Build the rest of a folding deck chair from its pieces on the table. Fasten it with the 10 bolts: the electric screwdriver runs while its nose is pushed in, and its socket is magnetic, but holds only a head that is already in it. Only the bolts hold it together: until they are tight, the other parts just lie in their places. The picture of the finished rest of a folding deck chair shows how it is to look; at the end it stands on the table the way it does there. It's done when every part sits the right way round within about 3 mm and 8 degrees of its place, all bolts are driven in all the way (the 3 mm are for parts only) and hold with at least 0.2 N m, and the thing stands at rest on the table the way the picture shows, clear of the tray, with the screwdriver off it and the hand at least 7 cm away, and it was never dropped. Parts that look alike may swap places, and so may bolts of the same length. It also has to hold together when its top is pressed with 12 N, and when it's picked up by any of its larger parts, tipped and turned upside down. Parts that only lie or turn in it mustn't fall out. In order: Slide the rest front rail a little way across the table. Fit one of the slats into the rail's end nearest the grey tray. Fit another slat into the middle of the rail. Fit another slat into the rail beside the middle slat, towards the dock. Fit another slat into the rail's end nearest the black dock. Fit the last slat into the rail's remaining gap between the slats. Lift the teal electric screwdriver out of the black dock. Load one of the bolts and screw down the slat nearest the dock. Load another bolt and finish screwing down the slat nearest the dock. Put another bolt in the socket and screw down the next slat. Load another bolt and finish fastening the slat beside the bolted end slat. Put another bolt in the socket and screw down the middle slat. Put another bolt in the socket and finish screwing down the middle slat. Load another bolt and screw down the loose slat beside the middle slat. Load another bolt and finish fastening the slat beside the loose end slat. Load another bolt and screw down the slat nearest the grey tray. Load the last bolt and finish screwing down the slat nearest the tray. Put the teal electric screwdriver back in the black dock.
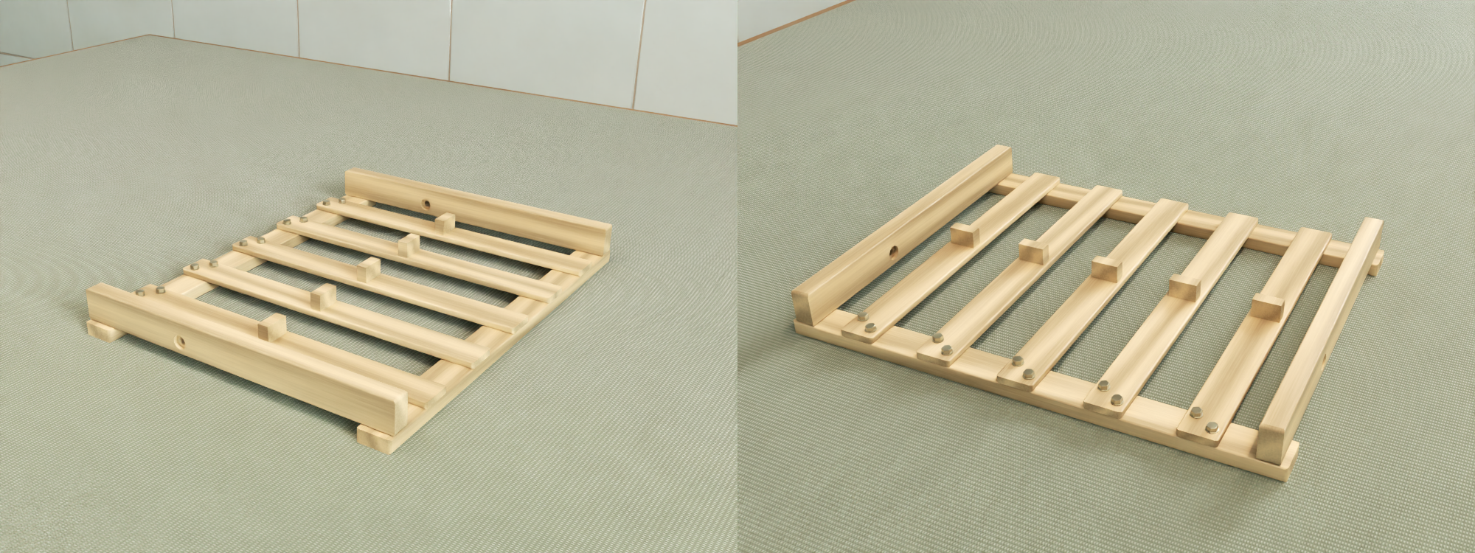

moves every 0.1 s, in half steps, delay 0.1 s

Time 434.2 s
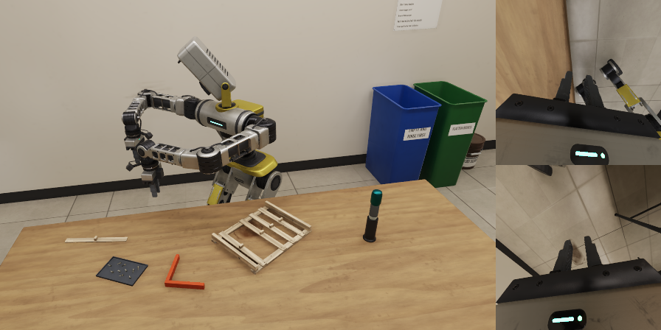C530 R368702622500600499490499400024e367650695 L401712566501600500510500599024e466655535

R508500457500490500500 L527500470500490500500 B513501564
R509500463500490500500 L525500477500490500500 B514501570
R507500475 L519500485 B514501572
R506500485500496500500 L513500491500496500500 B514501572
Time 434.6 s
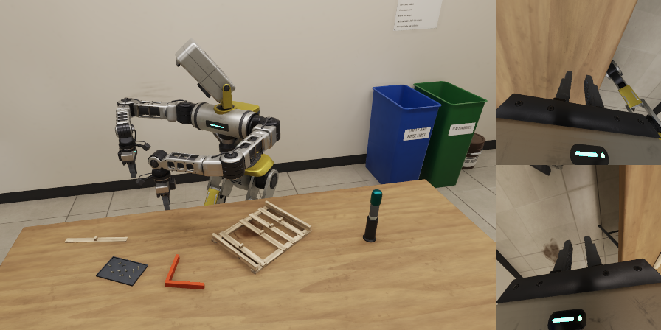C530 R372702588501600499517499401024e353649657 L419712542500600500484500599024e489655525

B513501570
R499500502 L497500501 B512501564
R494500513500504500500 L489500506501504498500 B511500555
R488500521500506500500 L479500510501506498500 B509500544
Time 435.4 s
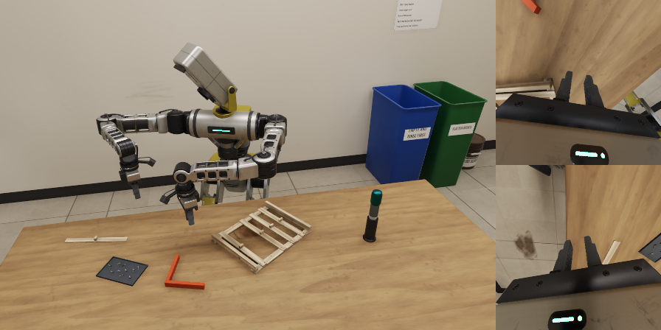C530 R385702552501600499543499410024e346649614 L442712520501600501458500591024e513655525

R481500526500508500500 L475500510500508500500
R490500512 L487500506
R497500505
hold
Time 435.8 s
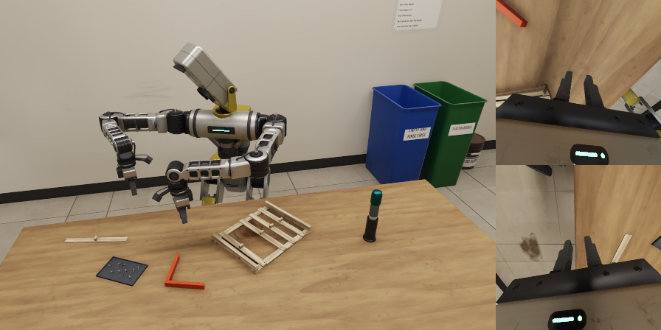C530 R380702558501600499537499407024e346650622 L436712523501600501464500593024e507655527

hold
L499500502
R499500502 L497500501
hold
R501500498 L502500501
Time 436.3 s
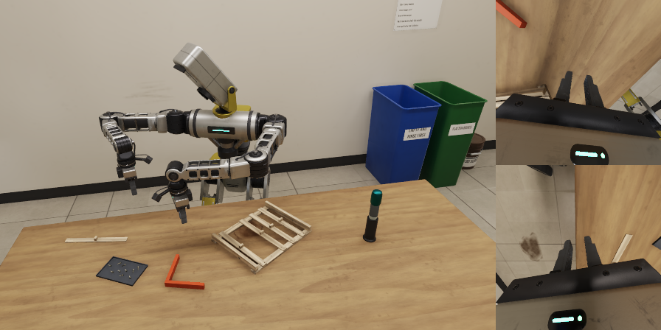C530 R380702558501600499537499407024e346650622 L435712523501600501464500593024e507655527

R501500498
L501500498
hold
hold
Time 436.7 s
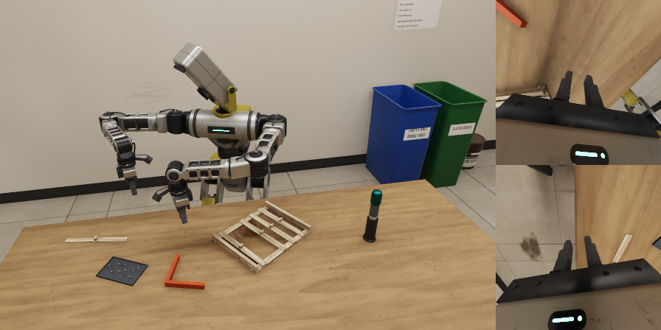C530 R380702558501600499537499407024e346650622 L436712523501600501464500593024e507655527

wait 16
R498502496500502500500 L504500500
R487506483500506500500 L525498502
R479510470500516500500 L551496501
R472512461500534500500 L578492500
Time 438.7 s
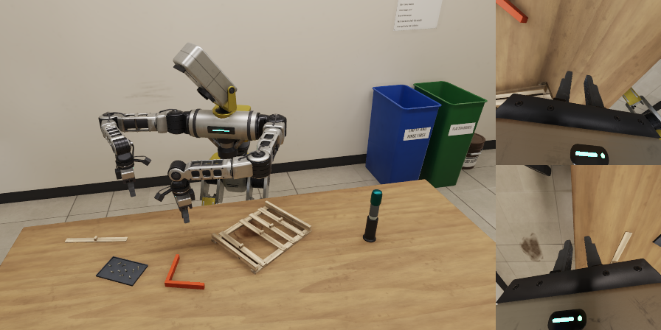C530 R378703555501600499534499406024e346650621 L439712523501600501464500593024e509655526

R469514459500548500500 L597490500
R471514460500556500500 L606490501
R471512463500560500504 L608488502
R471512463500562500500 L609488503
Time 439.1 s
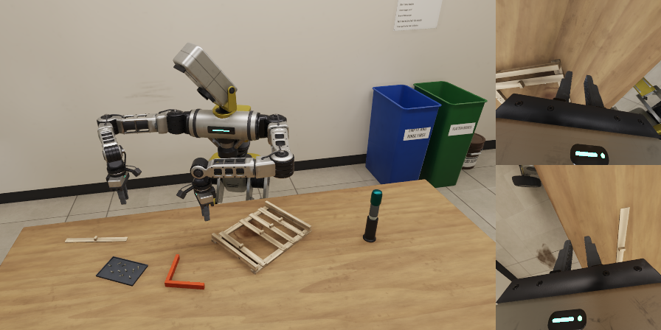C530 R372706547501600499497499400024e346651615 L460710523500600500464500593024e529654524

R471512463499562502500 L610490501
R471512463499560502497 L610492501
R471512463500560500500 L609490503
R471512463500560500500e506496471 L609490503500500500500
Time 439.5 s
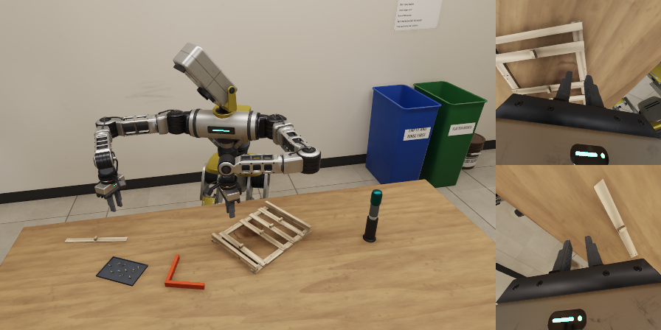C530 R366709539500600500453500412025e347651609 L484708523500600500464500593024e553653527

R471512463499560502500 L610488501
R470512465499560502500 L610490501
R472514466500560500500 L609492503
R471512463500560500505 L609490503
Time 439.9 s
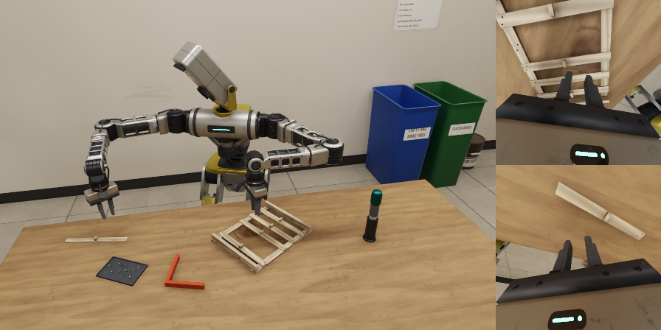C530 R359712531500600500418500442025e348651603 L508705523500600500463500593024e576652540

R471512463499560502500 L608490502
R471512460499560502500 L605490502
R471514460500556500497e515500462 L599492503
R475522465500542500500 L582492502
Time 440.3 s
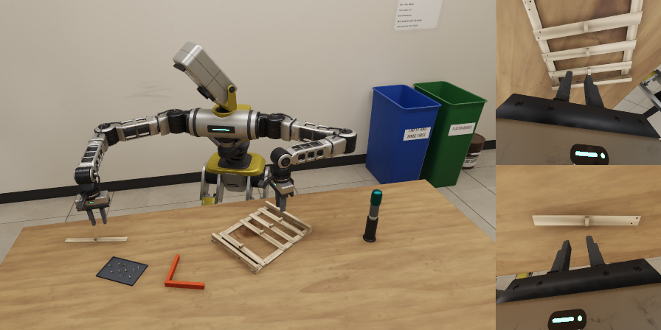C530 R353714522500600500401500484030e351653595 L532703524500600500463500593024e592651558

R478530472499526502500 L558494498
R486536484499512502500 L529498499
R496530495
R498518499
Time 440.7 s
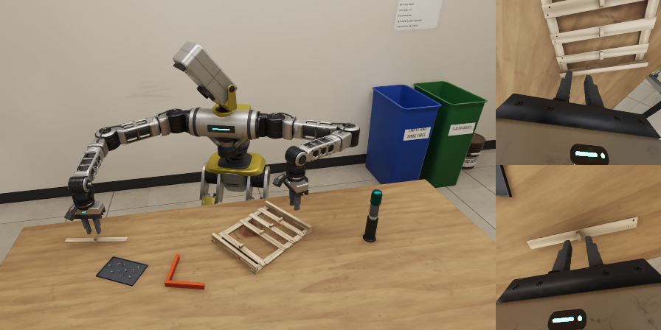C530 R349721518499600501400499502027e354654588 L542702524501600500464500593024e598650569

R500506500
L500500500
hold
hold
hold
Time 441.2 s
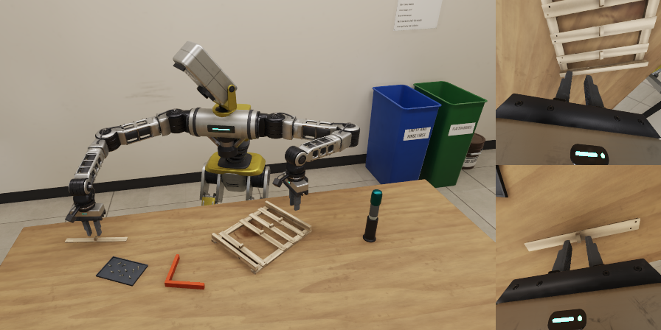C530 R349722518499600500400499501027e354655588 L542702524501600500463500593024e598650569

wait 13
R500508500
R500518500
R501524498
R501524498
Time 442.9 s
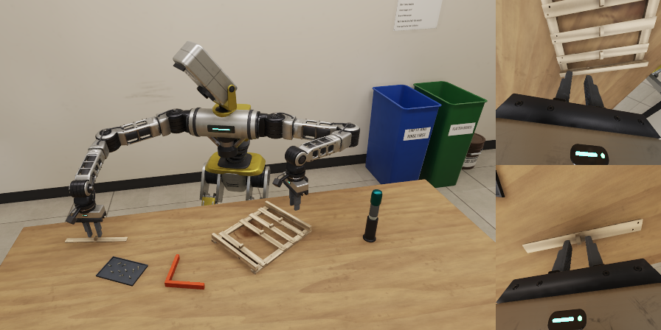C530 R349725518499600500400499501027e354656588 L542702524501600500463500593024e598650569

R500518500
R498510499
hold
hold
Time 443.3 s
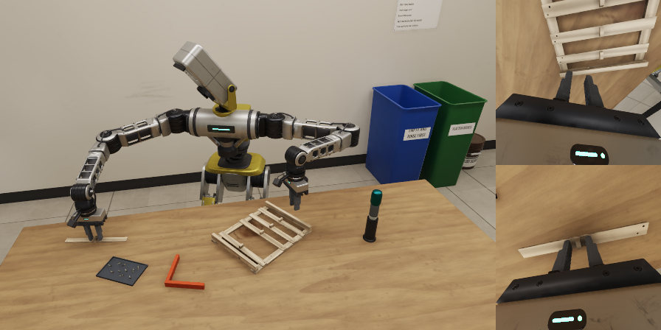C530 R349728517499600500400499501027e354657587 L542702524501600500463500593024e598650569

R500500500500500500473
hold
hold
hold
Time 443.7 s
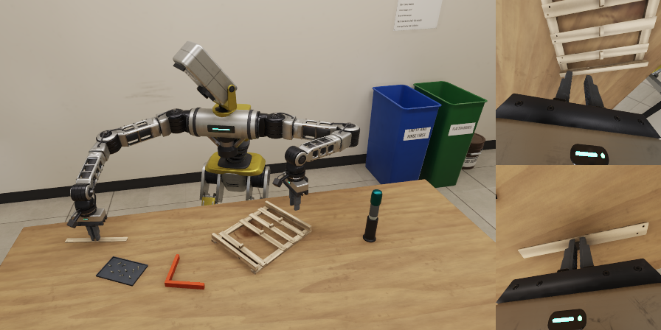C530 R349728517499600500400499501007e354657587 L542702524501600500463500593024e598650569

hold
R502488501
R501474503
R499458502
R497446501
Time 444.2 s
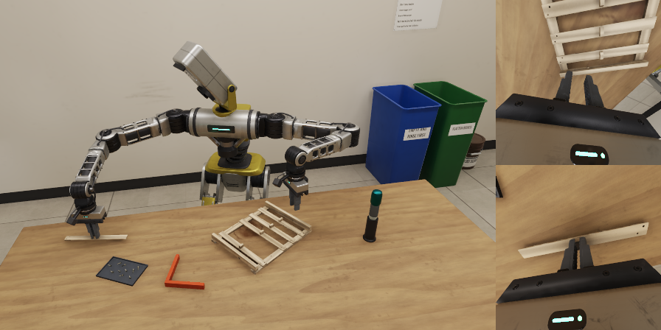C530 R349725517499600500400499501007e354656588 L542702524501600500463500593024e598650569

R498448499
R500462500
R500478500
hold
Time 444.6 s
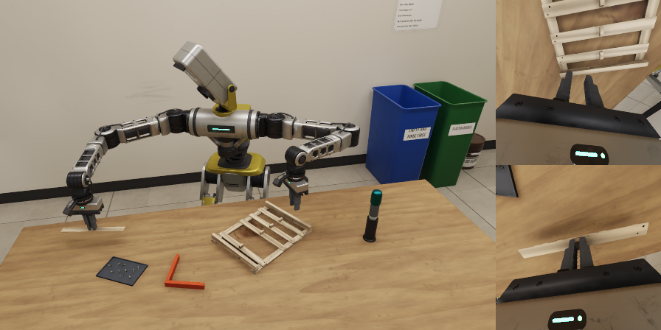C530 R349715517499600500400499501007e353653589 L542702524501600500463500593024e598650569

hold
hold
hold
E507501
E527506
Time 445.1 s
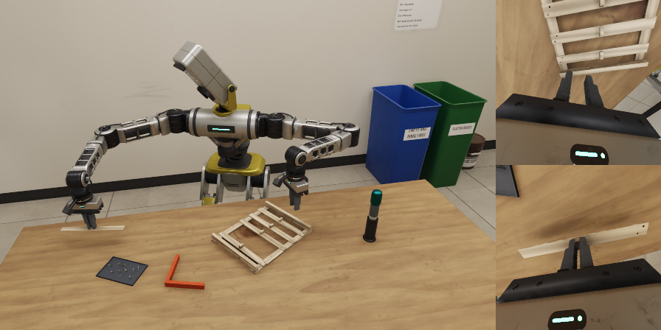C530 R349714517499600500400499501007e353652589 L542702524501600500463500593024e598650569

E559513
E592521
E618527
E631530
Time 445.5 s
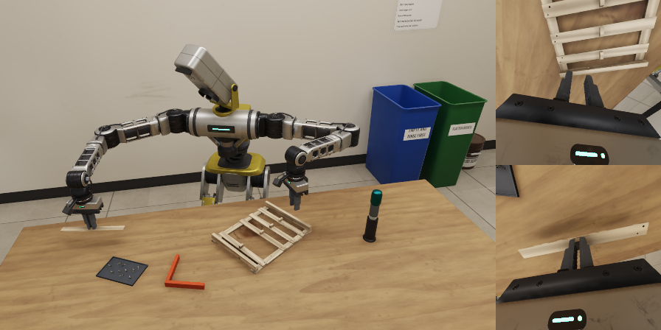C530 R349714517499600500400499501007e353652589 L542702524501600500463500593024e598650569

E628530
E611526
E580519
hold
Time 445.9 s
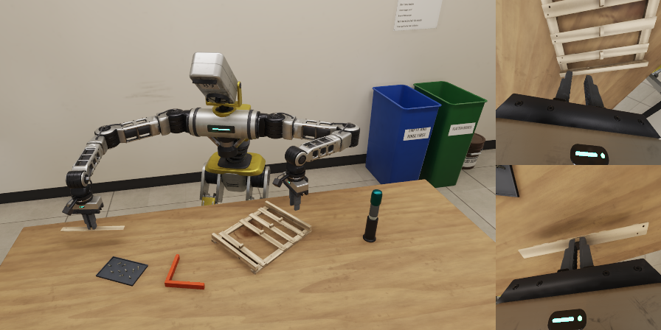C530 R349714517499600500400499501007e353653589 L542702524501600500463500593024e598650569

hold
hold
hold
hold
hold
